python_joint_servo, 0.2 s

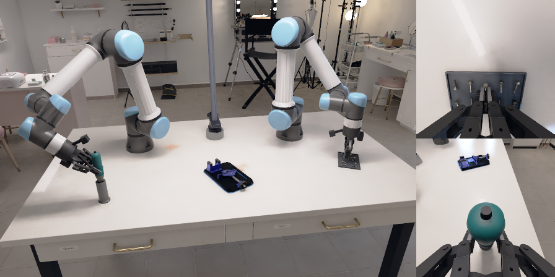R joints -47 15 104 81 60 -147, 522 -538 156, 0 74 -68, 100 0 0, 35. L joints -50 -1 143 142 90 14, 376 590 38, 0 -1 -100, -90 43 0, 3. Camera 1625 -210 785, -89 9 -44, 12 99 -3
right.servo_j([-0.814, 0.267, 1.816, 1.409, 1.040, -2.573])
right.gripper.move(0.035)
left.servo_j([-0.876, -0.019, 2.498, 2.472, 1.568, 0.252])
left.gripper.move(0.003)

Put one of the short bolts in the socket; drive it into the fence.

right.servo_j([-0.814, 0.238, 1.768, 1.332, 1.040, -2.575])
right.gripper.move(0.025)
left.servo_j([-0.838, -0.058, 2.451, 2.329, 1.557, 0.290])
left.gripper.move(0.002)
